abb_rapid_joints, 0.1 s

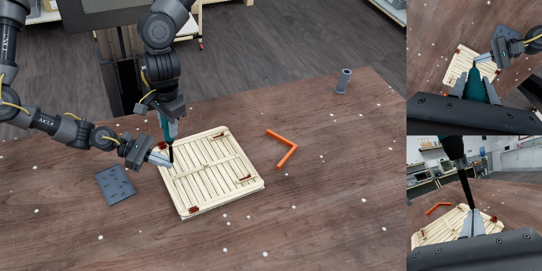R joints 54 23 -116 89 35 -12 -120, 535 30 155, 56 80 -22, 82 -57 -1, 2. L joints 113 -2 -128 88 -52 24 -68, 542 38 316, 0 0 -100, -93 -35 0, 34. Torso joints 855. Base. Camera 1189 -86 1007, -63 22 -74, 32 95 1
T_ROB_R: MoveAbsJ [53.9,23.3,-115.8,89.0,34.8,-11.8,-120.4], vmax, fine, tool0;
T_ROB_R: g_MoveTo 1.8;
T_ROB_L: MoveAbsJ [113.5,-2.3,-128.1,88.1,-52.0,24.5,-68.4], vmax, fine, tool0;
T_ROB_L: g_MoveTo 34.4;
Set_torso [854.7];
Set_base [0.0,0.0,0.0];

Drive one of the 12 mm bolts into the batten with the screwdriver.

T_ROB_R: MoveAbsJ [53.6,23.2,-115.9,88.7,35.3,-11.4,-120.8], vmax, fine, tool0;
T_ROB_R: g_MoveTo 2.8;
T_ROB_L: MoveAbsJ [113.6,-2.3,-128.5,88.5,-51.5,24.4,-89.5], vmax, fine, tool0;
T_ROB_L: g_MoveTo 0.4;
